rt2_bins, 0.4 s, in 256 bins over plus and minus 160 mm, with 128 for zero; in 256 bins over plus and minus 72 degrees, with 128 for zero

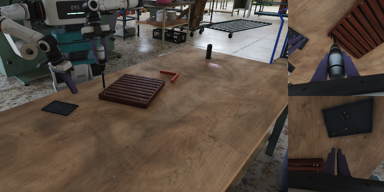R 510 -146 70, 1 29 -96, -93 -35 -12, 7. L 528 5 206, 34 0 -94, 0 100 0, 37. Base. Camera 1524 -322 559, -77 44 -47, 49 87 0

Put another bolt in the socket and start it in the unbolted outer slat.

0 138 111 123 107 132 79 238 128 128 128 128 128 128 254 128 128 128
